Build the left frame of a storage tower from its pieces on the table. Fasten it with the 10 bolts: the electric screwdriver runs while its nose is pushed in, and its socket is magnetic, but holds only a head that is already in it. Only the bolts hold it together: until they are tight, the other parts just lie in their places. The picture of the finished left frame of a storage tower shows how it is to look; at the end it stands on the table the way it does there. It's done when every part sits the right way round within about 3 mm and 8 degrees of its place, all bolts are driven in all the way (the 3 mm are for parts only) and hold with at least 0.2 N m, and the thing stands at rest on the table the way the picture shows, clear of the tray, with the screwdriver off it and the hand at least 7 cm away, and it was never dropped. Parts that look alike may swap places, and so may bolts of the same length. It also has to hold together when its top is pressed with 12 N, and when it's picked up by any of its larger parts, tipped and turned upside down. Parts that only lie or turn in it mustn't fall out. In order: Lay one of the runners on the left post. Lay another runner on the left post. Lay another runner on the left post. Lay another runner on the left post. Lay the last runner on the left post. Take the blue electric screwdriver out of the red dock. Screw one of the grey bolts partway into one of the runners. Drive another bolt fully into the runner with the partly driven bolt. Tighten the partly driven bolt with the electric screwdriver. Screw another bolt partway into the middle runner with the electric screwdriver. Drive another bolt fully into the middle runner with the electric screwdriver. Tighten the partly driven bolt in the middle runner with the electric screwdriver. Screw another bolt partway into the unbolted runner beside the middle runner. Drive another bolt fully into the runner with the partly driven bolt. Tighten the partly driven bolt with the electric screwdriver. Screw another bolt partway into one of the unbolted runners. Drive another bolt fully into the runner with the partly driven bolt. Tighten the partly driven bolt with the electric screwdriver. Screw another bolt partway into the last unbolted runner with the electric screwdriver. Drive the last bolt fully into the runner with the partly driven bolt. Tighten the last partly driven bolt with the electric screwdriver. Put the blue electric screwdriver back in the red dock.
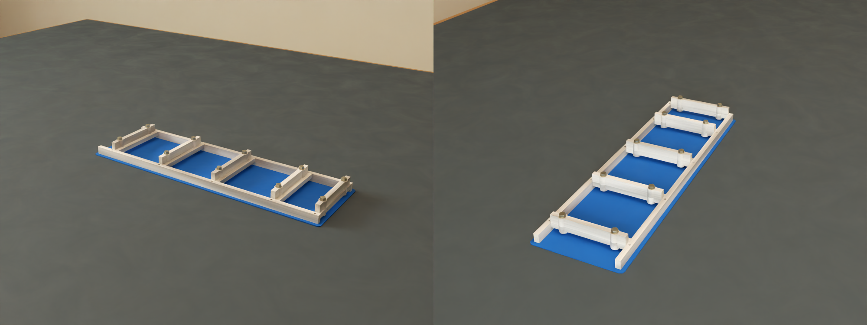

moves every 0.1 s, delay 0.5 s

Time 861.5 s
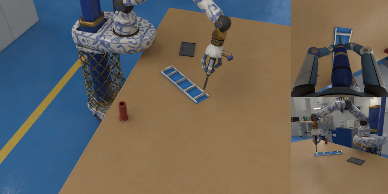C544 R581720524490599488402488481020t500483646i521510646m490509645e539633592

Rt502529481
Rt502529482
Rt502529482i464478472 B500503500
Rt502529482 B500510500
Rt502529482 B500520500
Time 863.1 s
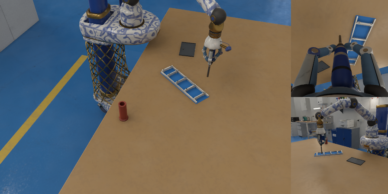C544 R588719547501600499402501481020t500483646i521510646m490509645e541630610

R499499499501500500500t502529482 B499519500
Rt502529482
Rt502529482
Rt502529482
Rt502529482
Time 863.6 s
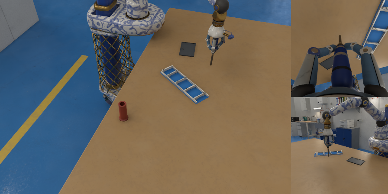C544 R596719571501600499402500481020t500483646i521510646m490509645e549630633

Rt502529482
Rt502529482
Rt502529482
Rt502529482
Rt502529482
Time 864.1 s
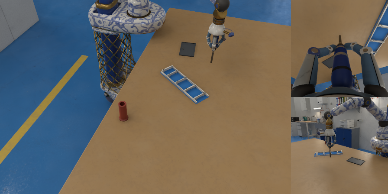C544 R598719575501600500402501481020t500483646i521510646m490509645e551631637

Rt502529482
Rt502529482
Rt502529482m528481476
Rt502529482
Rt502529482
Rt502529482
R499499502t502529482
R496499506500499500500t502529482
R492499511500496500500t502529482
R488498517500492500500t502529482
R485498520500485500500t502529482
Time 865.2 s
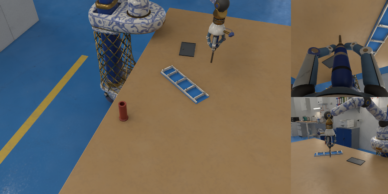C544 R598719575501600500402501481020t500483646i521510646m490509645e551631637

R484499521500478500500t502529482
R484500520500473500500t502529482
R485499518500469501500t502529482
R486498518500467501500t502529482
R486499517501467501500t502529482
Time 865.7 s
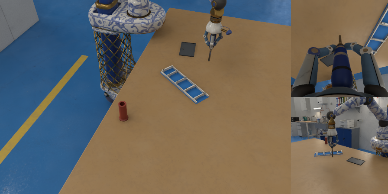C544 R595719580501600500403501475020t500483646i521510646m490509645e549626640

R485499517501468500500t502529482
R485499516501468500500t502529482
R486499517500467500500t502529482
R487499517500467500500t502529482
R487500517500468500500t502529482
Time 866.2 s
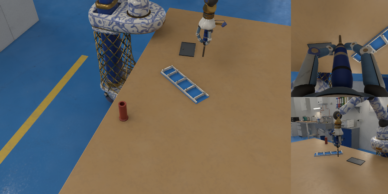C544 R586719591501600500431500428020t500483646i521510646m490509645e542616645

R486500517500468501500t502529482
R486499517501468501500t502529482
R487499517501467500500t502529482
R487499517500467500500t502529482
R487498517500467500500t502529482
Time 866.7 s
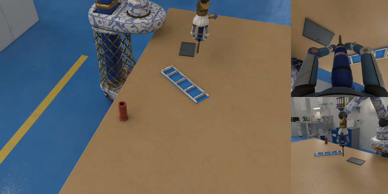C544 R579719600501600500483500401020t500483646i521510646m490509645e534610647

R487498517501468500500t502529482
R487499516501468500500t502529482
R488500516500468500500t502529482
R489502516500470500500t502529482
R490505514500475500500t502529482
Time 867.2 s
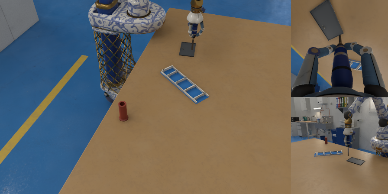C544 R572719609501600500541500409020t500483646i521510646m490509645e526605650

R491509512501482500500t502529482
R494513509501489500500t502529482
R496515507500494500500t502529482
R497513504t502529482
R498509503t502529482
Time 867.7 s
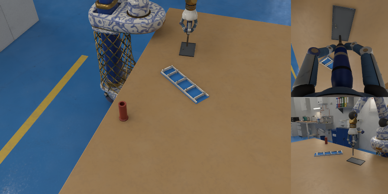C544 R566720618501600501583500445020t500483646i521510646m490509645e520601652

R499505502t502529482
Rt502529482
Rt502529482
Rt502529482
Rt502529482
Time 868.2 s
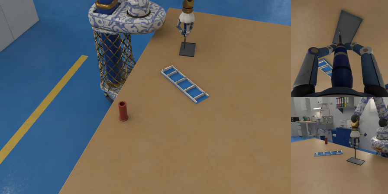C544 R563727622501600501591500458020t500483646i521510646m490509645e520602651

Rt502529482
Rt502529482
Rt502529482
Rt502529482
Rt502529482
Rt502529482
Rt502529482
Rt502529482
Rt502529482
Rt502529482
Rt502529482
Rt502529482
Rt502529482
Rt502529482
Rt502529482
Rt502529482
Rt502529482
Rt502529482
Rt502529482
Rt502529482
Rt502529482
Rt502529482
Rt502529482
Rt502529482
Rt502529482
Rt502529482
R499499501t502529482
R499500503t502529482
R499500505t502529482
R500501506t502529482
R500501504t502529482
R500501502t502529482
Rt502529482
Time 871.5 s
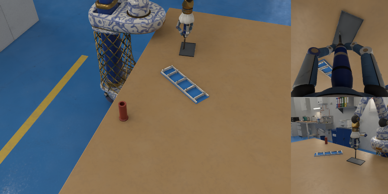C544 R563728622501600501591500458020t500483646i521510646m490509645e521602651

R500500500t502529482
Rt502529482
Rt502529482
Rt502529482
Rt502529482
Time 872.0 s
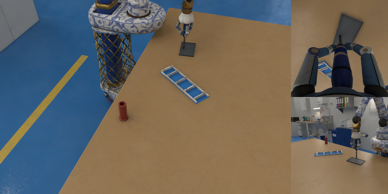C544 R563729624501600501591500458020t500483646i521510646m490509645e521602651

Rt502529482
R500500500t502529482
Rt502529482
R499500500t502529482
R499500501t502529482
Rt502529482
R500500500t502529482
R500501500t502529482
Rt502529482
R500501500t502529482
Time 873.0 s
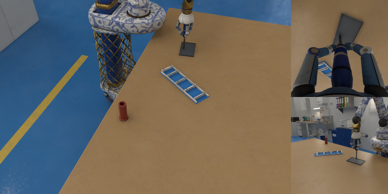C544 R563729624501600501591500458020t500483646i521510646m490509645e522602651

R500499500t502529482
Rt502529481
Rt502529481
Rt502529482
Rt502529482
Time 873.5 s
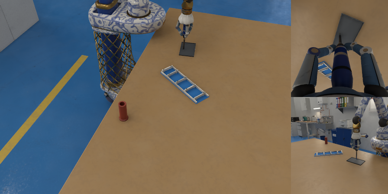C544 R563730624501600501591500458020t500483646i521510646m490509645e522602651

Rt502529482
Rt502529481
R501499501500502501500t502529481
R503500502500506501500t502529481
R505500505500511500500t502529482
R506501506500515500500t502529481
R507501507500517500500t502529481
R508500507500518500500t502529481
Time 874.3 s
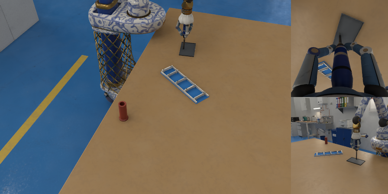C544 R563730624501600501590500457020t500483646i521510646m490509645e522602651

R508500508500518499500t502529482
R508500508500518499500t502529481
R508500507501518500500t502529481
R509500507501518500500t502529481
R508500507500518500500t502529482
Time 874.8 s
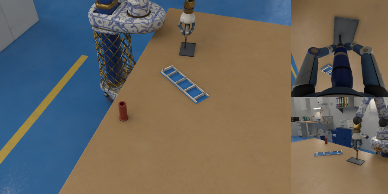C544 R566730627500600501578500438020t500483645i521510646m490509645e525603653

R508500508500518500500t502529482
R509500508500518500500t502529481
R509500507500518499500t502529481
R508500507500518499500t502529481
R508500508500518500500t502529482
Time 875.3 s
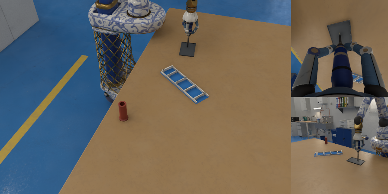C544 R570730630500600501556501417020t500483645i521510646m490509645e528603656

R509500508500518500500t502529482
R509500508500518500500t502529482
R507500506500516500500t502529481
R506500505500512500500t502529481
R503500503500507500500t502529482
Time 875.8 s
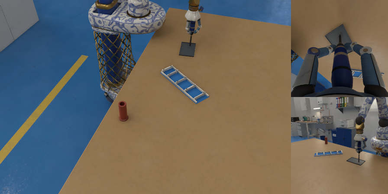C544 R575730635501600501523501403020t500483645i521510646m490509645e531604660

Rt502529482
Rt502529482
Rt502529482
Rt502529482
Rt502529482e502501504
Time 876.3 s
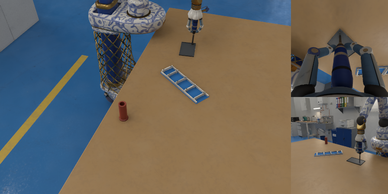C544 R579730638501600500496500400020t500483645i521510646m490509645e534605663

Rt502529482
Rt502529482
Rt502529482
Rt502529482
Rt502529482
Rt502529482
Rt502529482
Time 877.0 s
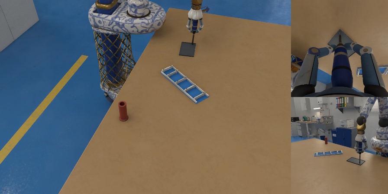C544 R579730638501600500495500400020t500483646i521510646m490509645e534605665

Rt502529482
Rt502529482
Rt502529482
Rt502529482
Rt502529482
Rt502529482
Rt502529482
Rt502529482
Rt502529482
Rt502529482
R501500500500502500500t502529482
R502500501500504500500t502529482
R503500501500504499500t502529482
R504500502500503499500t502529482
R503500502500502500500t502529482
R503500502t502529482
Rt502529482
Rt502529482
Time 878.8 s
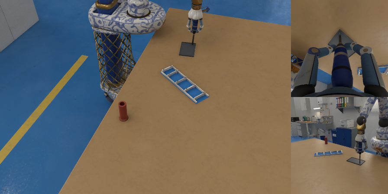C544 R579730638501600500492500400020t500483646i521510646m490509645e535605665

Rt502529482
Rt502529482
Rt502529482
Rt502529482
R500499500t502529482
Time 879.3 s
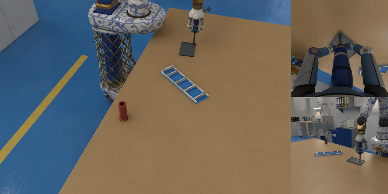C544 R581730639501600500489500401020t500483646i521510646m490509645e536605666

R500498500t502529482
R498496498501500498500t502529482
R495494496503500495500t502529482
R489495493506499491500t502529482
R483497490509498487500t502529482
R478501486512497482500t502529482m527481477
R474506483514497479500t502529482e467500451
R473511482514497477500t502529482
R475514482514497476500t502529482
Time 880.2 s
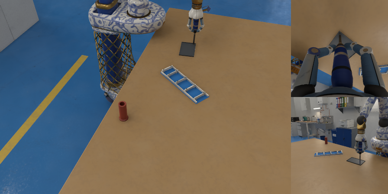C544 R580729638504600502489502401020t500483646i521510646m490509645e533604664

R476516483514497475500t502529482
R478517483514497475500t502529481
R480520485514498475500t502529481i464478471
R482522487513498475500t502529482
R485521490512499478500t502529482
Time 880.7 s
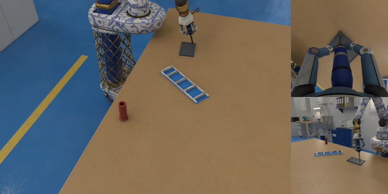C544 R570731632534591522498524403020t500483646i521510646m490509645e517603644

R488520493510499482500t502529481
R492517496507499487500t502529481
R495513498504500492500t502529481
R498508499t502529481
Rt502529482
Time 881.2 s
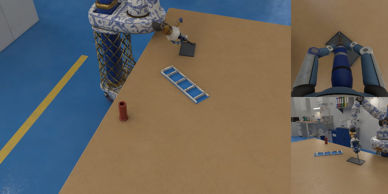C544 R560739625565565540515541410020t500483645i521510646m490509645e498624611

R500501500t502529482
Rt502529482
Rt502529481
Rt502529481
Rt502529482
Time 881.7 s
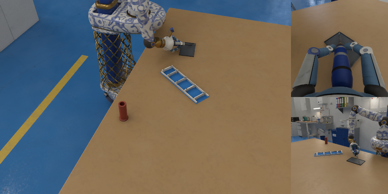C544 R556747623578541548528546416020t500483645i521510646m490509645e489643600

Rt502529482
Rt502529482
Rt502529481
Rt502529481
Rt502529482
Rt502529482
Rt502529482
Rt502529482
R500500500t502529482
Rt502529482
R500500500t502529481m527480476
Rt502529481
Rt502529482
Rt502529482
Rt502529482
Rt502529482
Rt502529482
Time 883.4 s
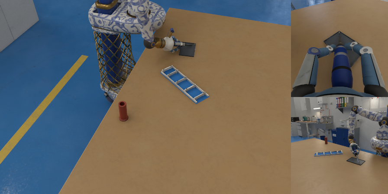C544 R556748622578541548527546416020t500483645i521510646m490509645e489643600

Rt502529482
Rt502529482
Rt502529482
Rt502529482
Rt502529482
Rt502529482
Rt502529482
Rt502529482
Rt502529482
Rt502529482
Rt502529482
Rt502529482 B501503500
Rt502529482 B503506500
Rt502529482 B503507500
Rt502529482 B503506500
Rt502529481
Rt502529482 B501502500
Rt502529482 B501502500
Rt502529482 B502502500
Rt502529482
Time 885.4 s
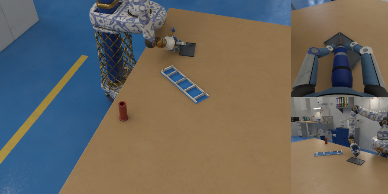C544 R558748624578541548527546416020t500483645i521510646m490509645e491644601

Rt502529482
Rt502529482
Rt502529482
Rt502529482
Rt502529482
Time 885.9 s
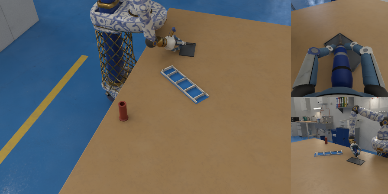C544 R559748625578541548527546416020t500483645i521510646m490509645e492644602

Rt502529482
Rt502529482
Rt502529482
Rt502529482
Rt502529482
Rt502529482
Rt502529482
R500500501t502529482
R501500502500501500500t502529482
R501499502503503502500t502529482
R501499501508505506500t502529482m527481476
R501499501513507509500t502529482i463478471
R501500501515508510500t502529482
R501500502515508510500t502529482
